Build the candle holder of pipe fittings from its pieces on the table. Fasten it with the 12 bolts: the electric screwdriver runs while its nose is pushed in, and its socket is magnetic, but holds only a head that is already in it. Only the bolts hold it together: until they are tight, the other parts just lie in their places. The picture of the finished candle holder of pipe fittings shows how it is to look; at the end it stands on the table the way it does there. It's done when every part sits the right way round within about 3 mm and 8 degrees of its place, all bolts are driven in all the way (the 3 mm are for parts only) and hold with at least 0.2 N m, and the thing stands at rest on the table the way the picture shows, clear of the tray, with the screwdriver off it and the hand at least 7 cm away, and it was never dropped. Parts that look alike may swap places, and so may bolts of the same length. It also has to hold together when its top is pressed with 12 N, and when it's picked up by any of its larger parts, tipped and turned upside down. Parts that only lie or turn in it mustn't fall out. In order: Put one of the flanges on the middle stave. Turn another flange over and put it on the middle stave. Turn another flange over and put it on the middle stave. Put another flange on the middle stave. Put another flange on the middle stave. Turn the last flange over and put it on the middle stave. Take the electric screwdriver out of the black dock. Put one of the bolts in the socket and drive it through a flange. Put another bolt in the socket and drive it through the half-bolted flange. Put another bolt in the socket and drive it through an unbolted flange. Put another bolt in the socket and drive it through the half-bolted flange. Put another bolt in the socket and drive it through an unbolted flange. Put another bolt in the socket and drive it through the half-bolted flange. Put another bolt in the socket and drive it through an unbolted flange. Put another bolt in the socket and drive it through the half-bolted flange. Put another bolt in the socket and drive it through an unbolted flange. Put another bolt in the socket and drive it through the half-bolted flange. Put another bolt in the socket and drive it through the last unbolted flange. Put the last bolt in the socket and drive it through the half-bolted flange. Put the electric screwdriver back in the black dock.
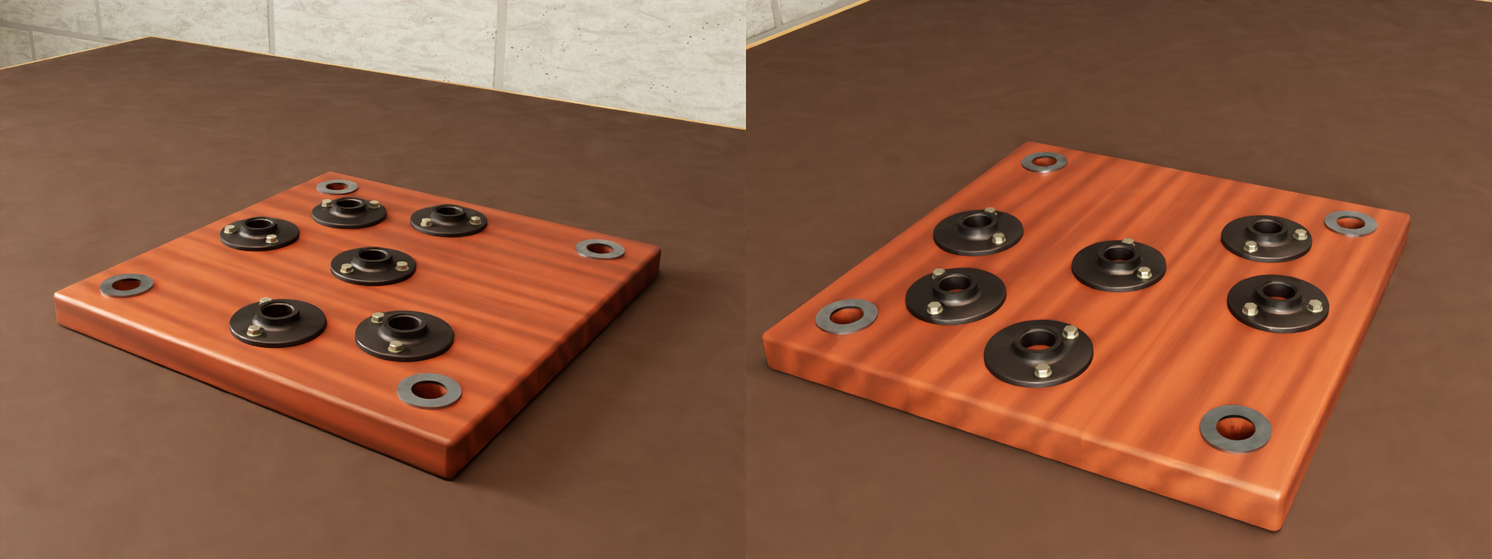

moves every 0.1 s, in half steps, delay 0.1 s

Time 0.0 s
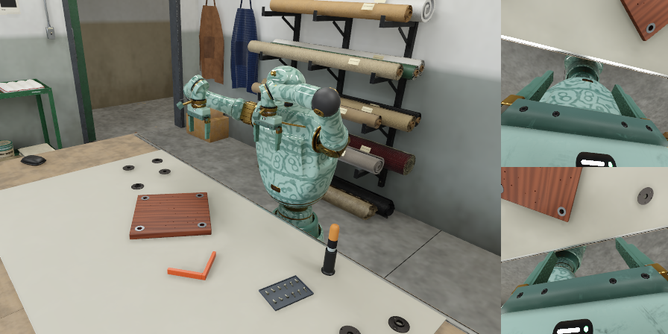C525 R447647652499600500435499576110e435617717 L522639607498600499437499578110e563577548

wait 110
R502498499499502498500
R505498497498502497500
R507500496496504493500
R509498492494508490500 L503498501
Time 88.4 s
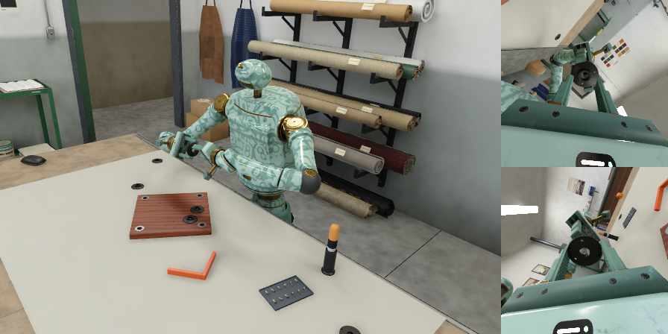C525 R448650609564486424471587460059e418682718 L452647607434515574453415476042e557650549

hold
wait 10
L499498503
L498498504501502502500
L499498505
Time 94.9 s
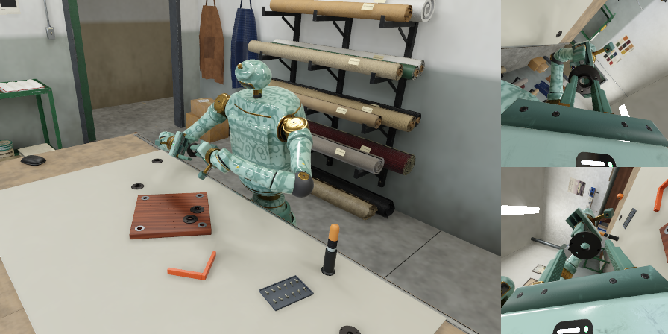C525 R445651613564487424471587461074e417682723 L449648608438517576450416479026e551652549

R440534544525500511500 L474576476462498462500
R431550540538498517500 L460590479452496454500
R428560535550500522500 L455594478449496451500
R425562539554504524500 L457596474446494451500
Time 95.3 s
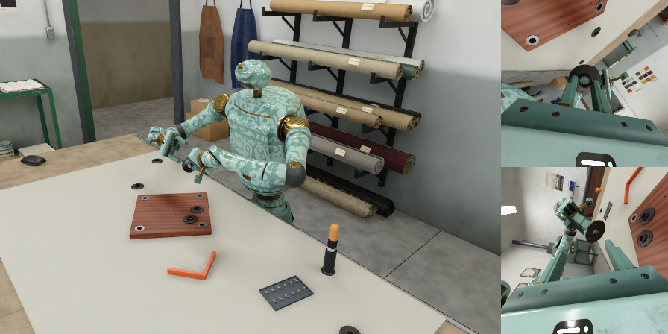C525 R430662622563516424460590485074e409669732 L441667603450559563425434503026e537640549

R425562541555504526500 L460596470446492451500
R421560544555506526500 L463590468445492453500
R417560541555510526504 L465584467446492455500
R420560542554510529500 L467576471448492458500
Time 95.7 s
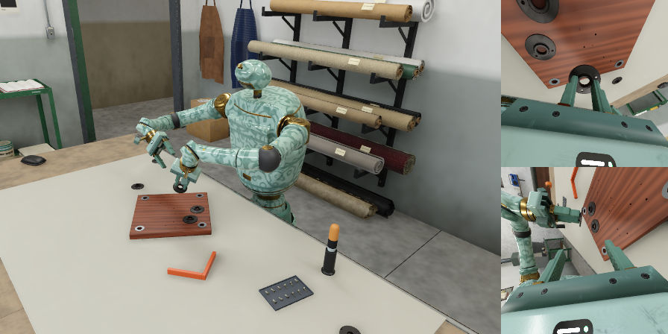C525 R412676632553557437444579524078e404655734 L432688596476593529406470518026e513629557

R420560542552512530497 L470564476454494464500
R420560542552514530500 L476548486464496474500
R421558544550514531500 L482532492477496484500
R421556544549514532500 L490518494485498490500
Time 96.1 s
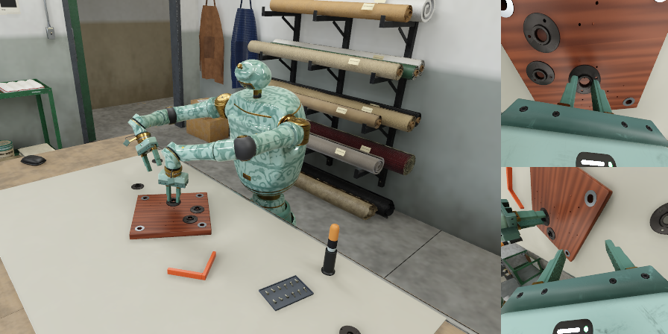C525 R395687641535584458434554553075e401650732 L427699592495600504402494520026e499628569

R421554544547514533500 L496510498492500493500
R429546541543514530500 L500504500496500498500
R442538536537514527504
R460526526526508522500
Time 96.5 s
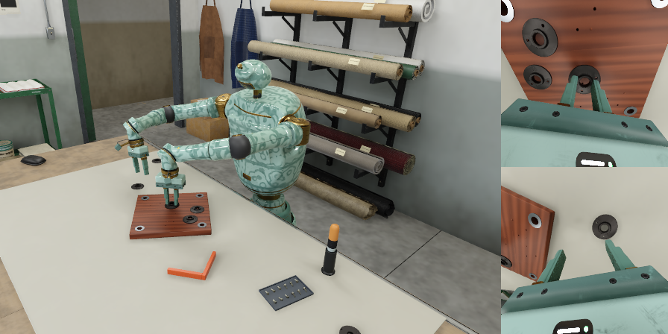C525 R377699652508599490434513574079e399646724 L426701591499600498402500519026e494629574

R472516516516506516497 L500498500
R484510509510504510500
R492506507507502508500
hold
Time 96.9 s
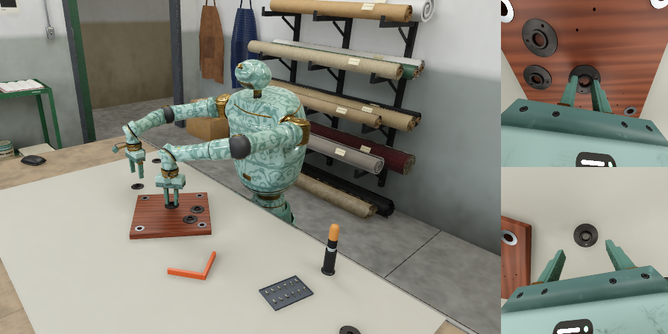C525 R372701655500600499436501577076e399646722 L425701591499600498402500519026e494629574

hold
hold
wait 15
L501502502
L502518503498504501500
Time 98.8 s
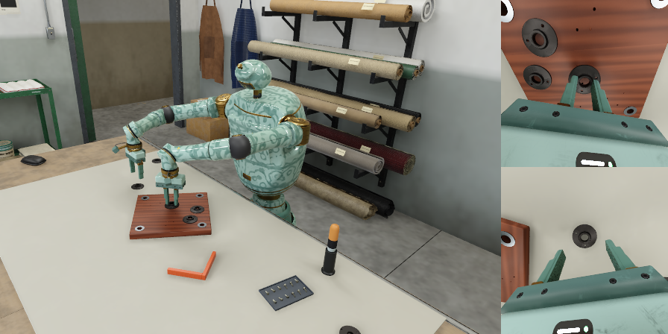C525 R372702655498600500436499577076e399646722 L426701591499600498402499519026e494629574

L500530504498508501500
L500526504498506501500
L499518503498504501500
L501510502
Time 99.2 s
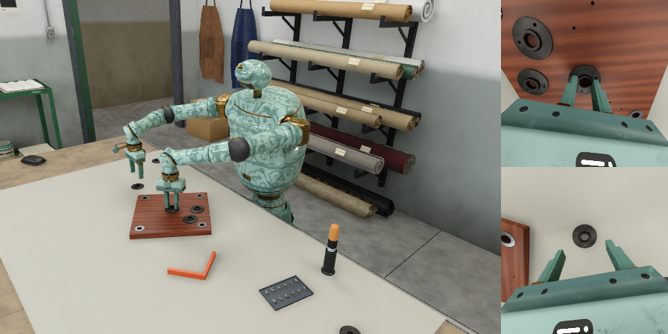C525 R372702655498600500436499577076e399646722 L425707592499600497403499523026e493633575

L502504499
L502506499
L502508499
L502510499
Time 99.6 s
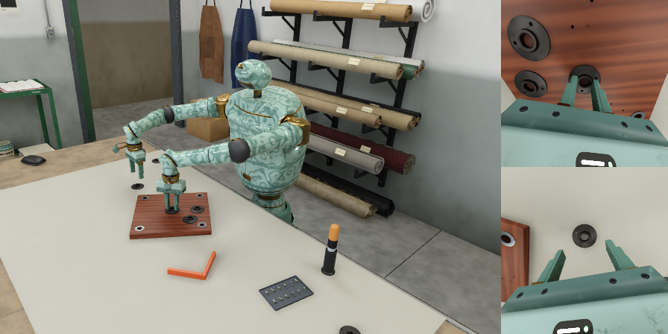C525 R372701655498600500436499577076e399646722 L425708592498600497403499524026e493633575

hold
L502512499
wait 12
L502508499
L502504499
hold
hold
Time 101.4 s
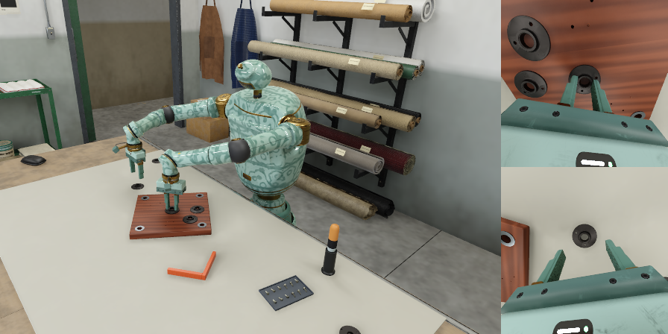C525 R372702655498600500436499577076e399646722 L425708592498600497403499524026e493633575

L501504497
hold
hold
L501504502
hold
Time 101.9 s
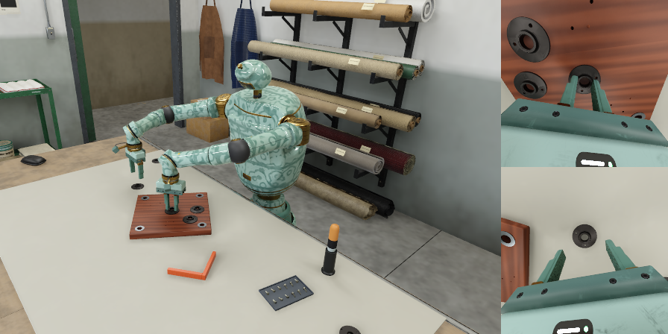C525 R372701655498600500436499577076e399646722 L425708592498600497403499524026e493633575

L501506502500498500500
hold
hold
hold
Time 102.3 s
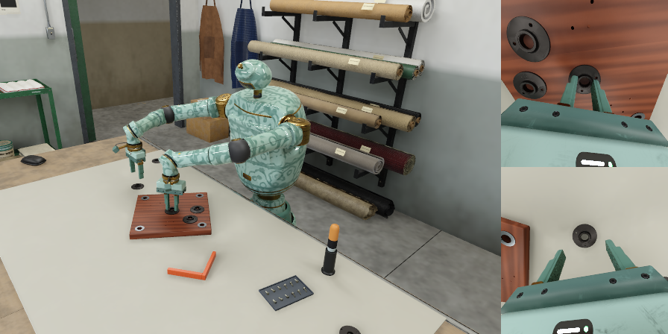C525 R372701655498600500436499577076e399646722 L425708592498600496403499523026e493633575

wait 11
L503504501502500499515
L503504501502500499514
L500498500
hold
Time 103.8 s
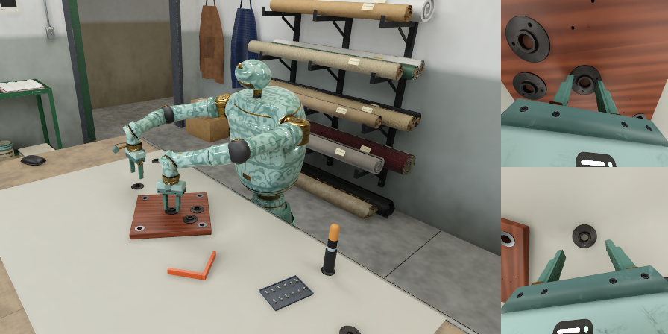C525 R372702655498600500436499577076e399646722 L425709592498600497403499523040e494633575

hold
hold
L503496501500500500506
L503482501
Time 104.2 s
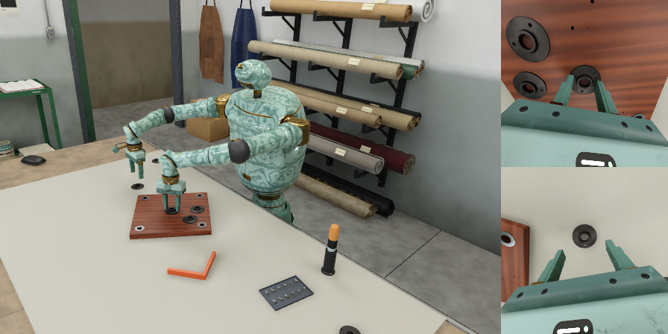C525 R372702655498600500436499577076e399646722 L426708592498600497403499523043e494633575

L500470500500500500513
L498462501
L500460500500500500504
L500466500e500472500
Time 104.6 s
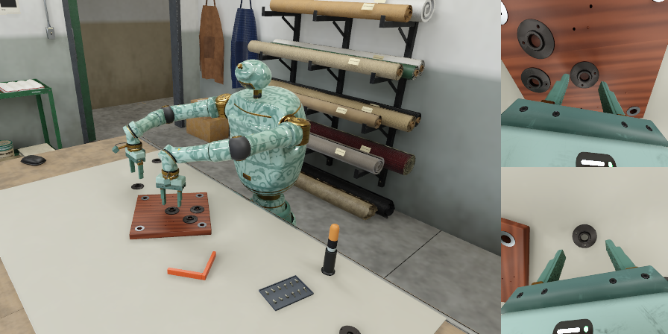C525 R372702655498600500436499577076e399646722 L425701592498600497403499523060e494629574

L503476501
hold
hold
hold
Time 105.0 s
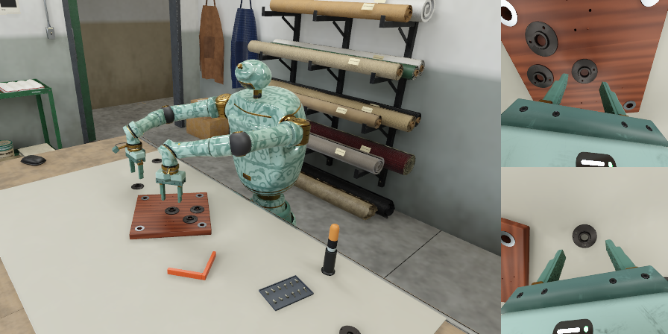C525 R372702655498600500436499577076e399646722 L425698592498600497403499523060e494626574

L500498500
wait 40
R500498500500500500481
R501510502
R499528503500498500475
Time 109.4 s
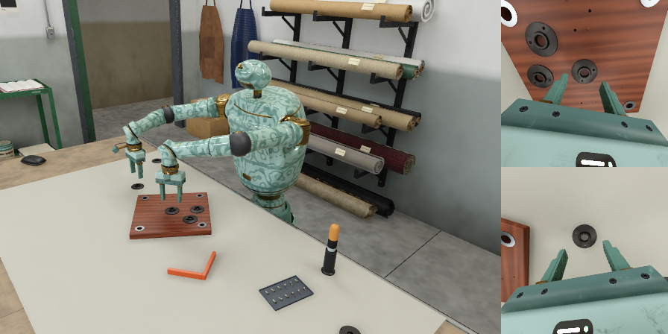C525 R372702655498600500436499577057e399646722 L425698592498600497403499523060e494626574

R499540503500496500500
R501542502500496500500
R501536502
R501528502
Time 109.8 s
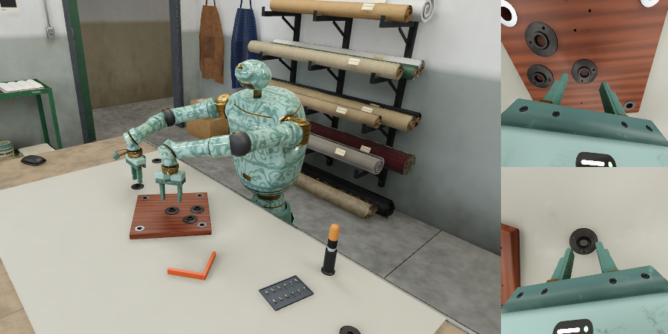C525 R372711656499600500434499575042e399649721 L425698592498600497403499523060e494626574

R500520500
R499512498500500500503
R499508498
R502506499500500500495
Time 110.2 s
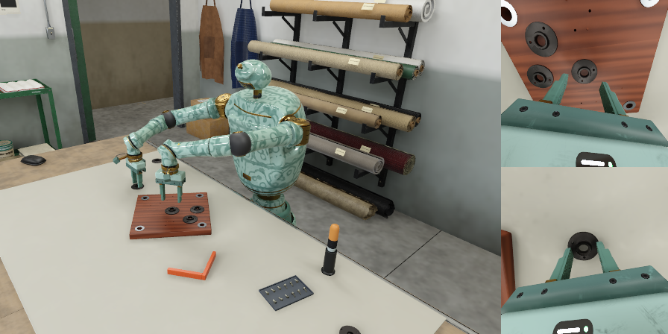C525 R371715655499600500434499575045e400652720 L425698592498600497403499523060e494626574

hold
hold
R501500502500500500460
hold
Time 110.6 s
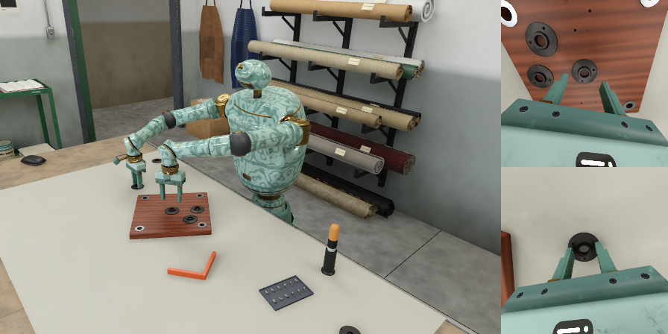C525 R372716655499600500434500575028e400652720 L425698592498600497403499523060e494626574

hold
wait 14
R501494502500498500500 L506496499
R500478500500492500500 L519488493500506500500
R502456496498484501500 L536478486500512500500
